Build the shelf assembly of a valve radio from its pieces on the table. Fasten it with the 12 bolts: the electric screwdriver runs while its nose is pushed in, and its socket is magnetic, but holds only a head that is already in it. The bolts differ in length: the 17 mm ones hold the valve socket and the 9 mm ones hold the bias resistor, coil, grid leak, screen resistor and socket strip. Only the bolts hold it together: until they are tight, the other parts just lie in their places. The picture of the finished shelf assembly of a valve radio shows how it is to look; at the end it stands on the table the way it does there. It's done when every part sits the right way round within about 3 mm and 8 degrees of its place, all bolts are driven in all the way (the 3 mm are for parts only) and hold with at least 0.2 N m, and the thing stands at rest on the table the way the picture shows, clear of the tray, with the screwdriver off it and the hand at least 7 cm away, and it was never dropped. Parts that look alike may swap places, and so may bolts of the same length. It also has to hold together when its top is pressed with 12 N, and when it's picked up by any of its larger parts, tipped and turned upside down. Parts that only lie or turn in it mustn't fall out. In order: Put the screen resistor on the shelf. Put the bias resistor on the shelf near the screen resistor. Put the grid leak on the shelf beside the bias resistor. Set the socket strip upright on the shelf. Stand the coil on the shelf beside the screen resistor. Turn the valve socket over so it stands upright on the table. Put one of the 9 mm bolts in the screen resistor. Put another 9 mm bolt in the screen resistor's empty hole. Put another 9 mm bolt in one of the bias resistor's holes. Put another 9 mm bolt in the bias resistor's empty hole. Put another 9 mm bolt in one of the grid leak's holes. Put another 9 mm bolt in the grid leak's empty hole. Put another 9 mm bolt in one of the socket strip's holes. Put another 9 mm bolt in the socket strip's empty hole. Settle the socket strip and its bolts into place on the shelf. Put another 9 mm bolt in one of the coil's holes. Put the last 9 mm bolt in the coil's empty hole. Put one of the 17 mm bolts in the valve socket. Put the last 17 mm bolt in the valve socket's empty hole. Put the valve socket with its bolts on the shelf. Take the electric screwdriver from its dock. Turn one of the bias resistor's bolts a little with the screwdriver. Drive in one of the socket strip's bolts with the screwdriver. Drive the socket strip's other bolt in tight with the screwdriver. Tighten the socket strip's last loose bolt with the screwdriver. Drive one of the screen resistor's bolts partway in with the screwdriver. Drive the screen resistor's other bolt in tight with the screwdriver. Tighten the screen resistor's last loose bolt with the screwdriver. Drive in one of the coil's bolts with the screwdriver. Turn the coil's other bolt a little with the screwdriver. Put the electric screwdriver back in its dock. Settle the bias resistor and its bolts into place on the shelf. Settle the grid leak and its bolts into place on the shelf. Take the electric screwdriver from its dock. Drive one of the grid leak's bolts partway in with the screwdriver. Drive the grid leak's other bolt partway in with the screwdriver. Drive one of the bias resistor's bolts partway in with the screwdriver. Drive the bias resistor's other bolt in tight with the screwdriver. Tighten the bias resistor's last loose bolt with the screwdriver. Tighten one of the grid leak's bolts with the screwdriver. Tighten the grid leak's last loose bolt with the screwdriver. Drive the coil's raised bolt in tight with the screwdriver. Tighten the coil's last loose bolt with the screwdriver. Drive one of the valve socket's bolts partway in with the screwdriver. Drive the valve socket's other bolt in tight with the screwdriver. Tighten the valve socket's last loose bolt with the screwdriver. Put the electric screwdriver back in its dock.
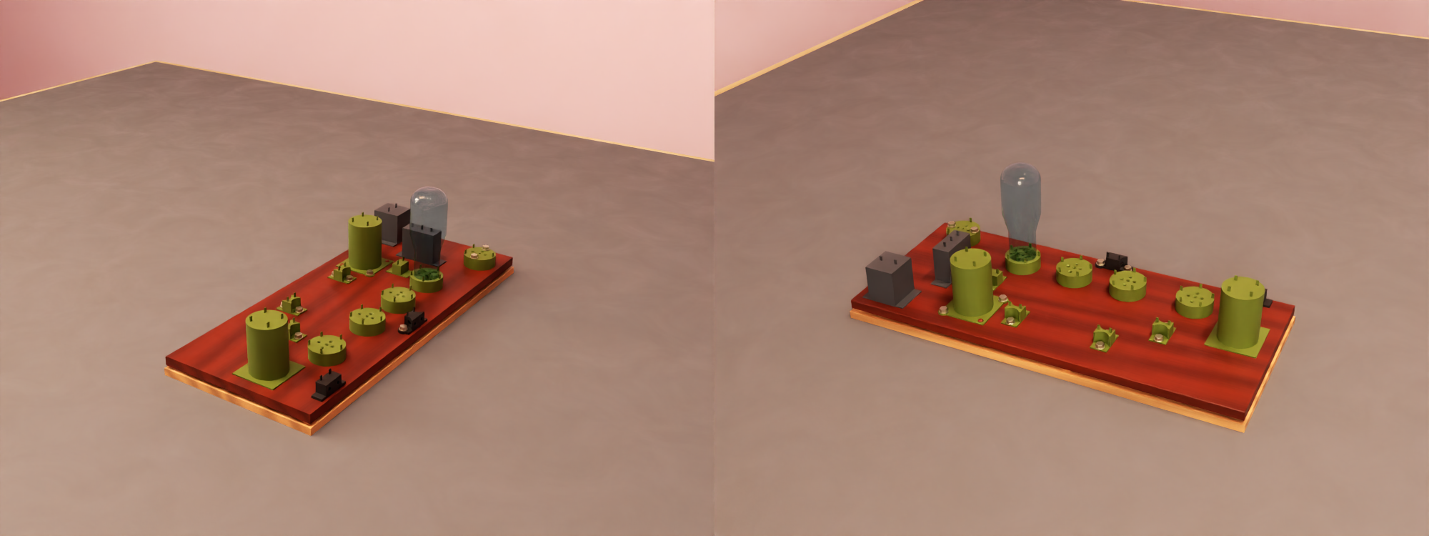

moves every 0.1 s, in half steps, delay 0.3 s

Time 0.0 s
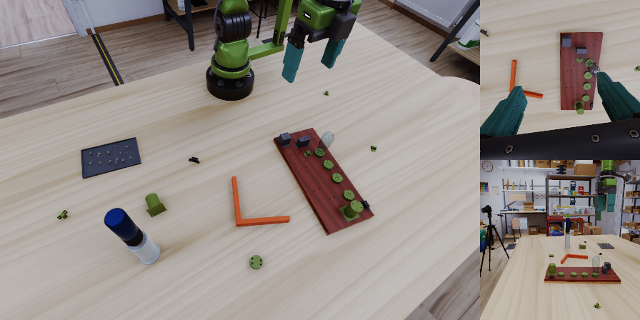C555 R540577361500600500585500553094e502516429

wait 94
R502496499
R506482499
R516470500500496500466
R537466505500492500500
R559468509500488500500
R579476511500484500500
R593486511500482500500
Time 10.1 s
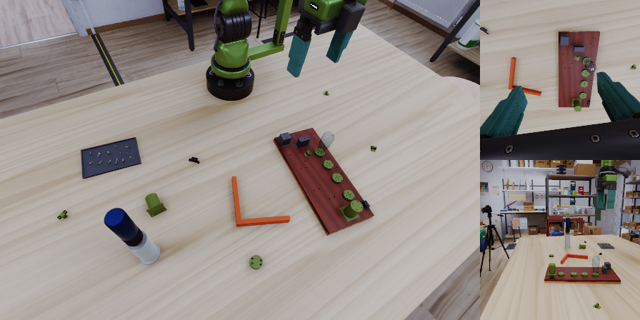C555 R542572361500600500584500555094e503516429

R598492513500480500500
R599496514500480500500
R597502511499480498500
R595508507499480498500
R593516508500480500500
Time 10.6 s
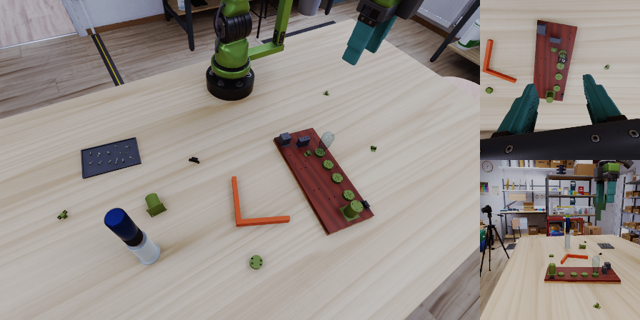C555 R566567364499600500574501568060e510518420

R590528510500482500500
R581546511499484498500
R572564511499486498500
R559578509501488497500
R549584505501490497500
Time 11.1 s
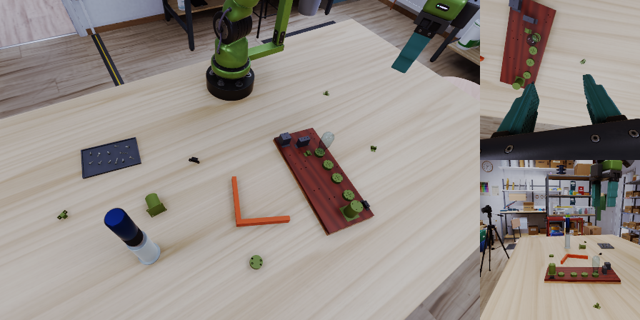C555 R591572366499600500560501580060e526524410

R539588504500492500500
R534592504500492500500
R531594503499494498500
R529594503499494498500
R525594500
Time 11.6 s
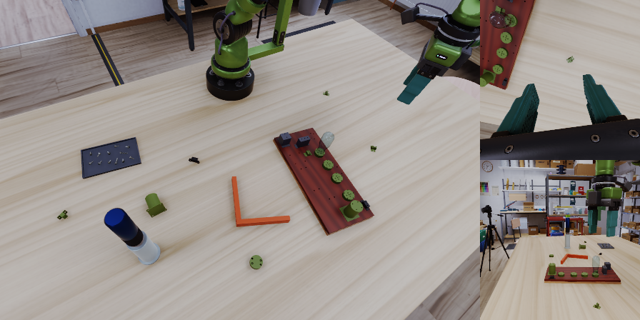C555 R605594368499600500552500585060e536531405

R522592499500496500500
R519582501500496500500
R515568503
R508552502499498498500
R503538501
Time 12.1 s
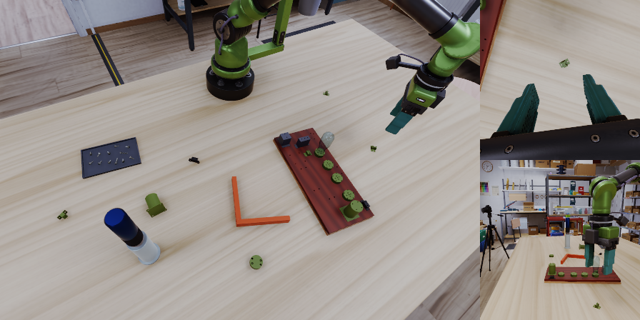C555 R612619369499600500548500588060e544539401

R501526502
R501516502
hold
hold
hold
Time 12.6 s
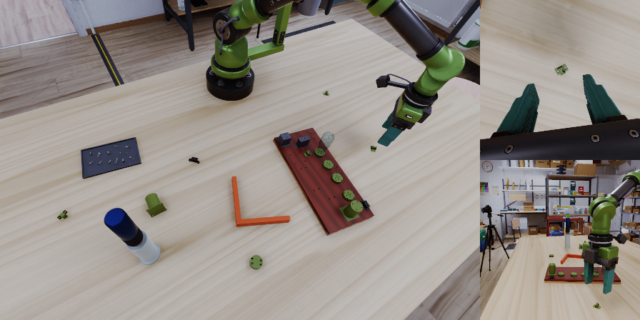C555 R614631369500600500547500588060e547544399

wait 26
R500496500
R500484500500502500500
R499474498500512500500
R499476498498528496500
R501486497497542495500
R501496497495552496500
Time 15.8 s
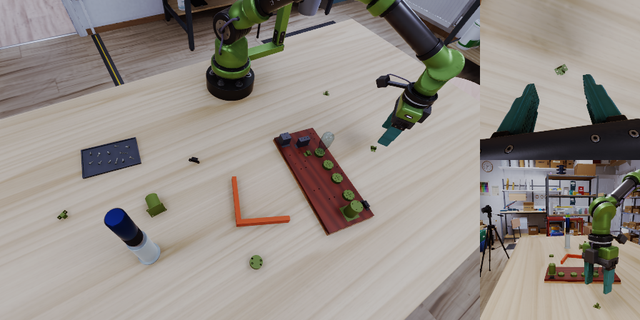C555 R614630369500600500547500588060e547544399

R501500497494558494500
R501500497493558495500
R500502496494560497500
R499504498494560497500
R499510498492560498500
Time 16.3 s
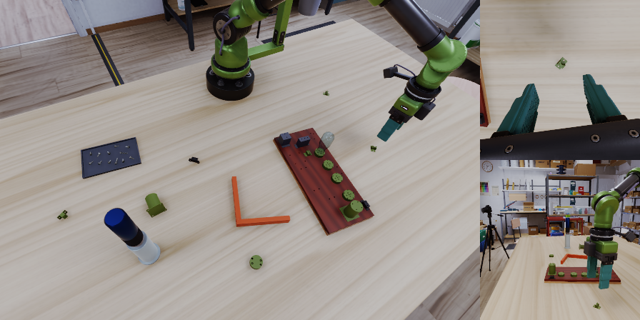C555 R614627369503600496578500563060e547540402

R499522498492558498500
R498536496492554498475
R498546496493544499500
R499548498496532500500
R500542500498522501500
